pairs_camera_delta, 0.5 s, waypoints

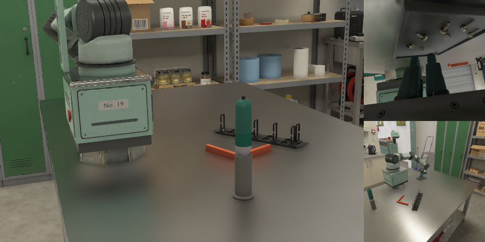R -264 -40 1777, 40 74 -53, 88 -15 46, 12. Camera 449, -3 -96 -26

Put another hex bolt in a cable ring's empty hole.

position x=+0 y=+10 z=+3
